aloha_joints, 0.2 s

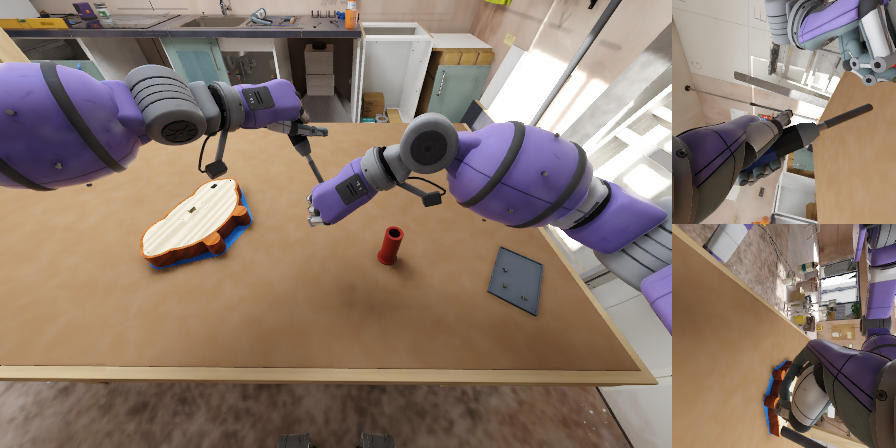R joints 96 39 -69 111 93 -54 -86, 487 29 931, 56 41 -72, -66 74 -10, 0, tips 18 40 107, 19 51 109, 6 45 63, -10 43 56. L joints 121 54 -94 108 57 -16 -9, 626 79 1029, 74 -16 -65, -15 91 -39, 0, tips 63 -97 79, 21 -37 82, 5 -33 71, -11 -31 64. Torso joints 378. Base. Head 0 50. Camera 180 0 1253, 64 0 -77, 0 -100 0
[2.113, 0.937, -1.634, 1.878, 1.001, -0.283, -0.156, 0.00, 0.063, -0.097, 0.079, 0.021, -0.037, 0.082, 0.005, -0.033, 0.071, -0.011, -0.031, 0.064, 1.675, 0.688, -1.199, 1.941, 1.620, -0.938, -1.509, 0.00, 0.018, 0.040, 0.107, 0.019, 0.051, 0.109, 0.006, 0.045, 0.063, -0.010, 0.043, 0.056, 0.378, 0.000, 0.000, 0.000, 0.000, 0.871]

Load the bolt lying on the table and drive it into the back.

[2.118, 0.937, -1.637, 1.879, 1.010, -0.285, -0.157, 0.00, 0.064, -0.096, 0.079, 0.021, -0.038, 0.076, 0.005, -0.035, 0.065, -0.011, -0.033, 0.060, 1.675, 0.688, -1.199, 1.942, 1.619, -0.938, -1.509, 0.00, 0.019, 0.055, 0.097, 0.022, 0.037, 0.097, 0.006, 0.045, 0.063, -0.010, 0.042, 0.057, 0.378, 0.000, 0.000, 0.000, 0.000, 0.871]
